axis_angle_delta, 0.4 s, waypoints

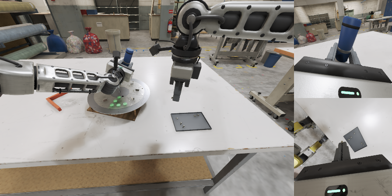R 415 -122 168, 0 0 -100, 93 -37 0, 2. L 702 53 172, 97 -26 -1, -24 -90 -36, 34. Base. Head -4 38. Camera 126 -6 395, 79 -6 -62, -7 -100 0

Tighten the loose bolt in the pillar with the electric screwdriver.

right position: 0.0 0.0 0.0; gripper: 0.0
left position: 1.0 1.1 2.5; rotation: -0.97 0.22 -0.03 3.6; gripper: 0.0
